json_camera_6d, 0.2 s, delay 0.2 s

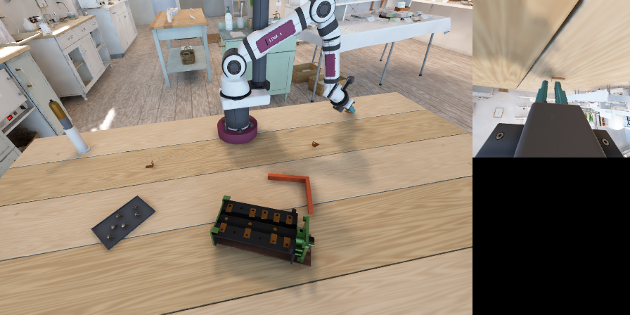R 526 -220 988, 67 14 73, -57 -53 63, 14. Camera 539, -4 -75 -66
{"arm": {"position": [0.526, -0.220, 0.988], "rotation": [-0.472, 0.836, 0.281, -0.568, -0.532, 0.628], "gripper": 0.014}}

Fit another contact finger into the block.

{"arm": {"position": [0.529, -0.219, 0.991], "rotation": [-0.472, 0.836, 0.281, -0.567, -0.532, 0.629], "gripper": 0.014}}
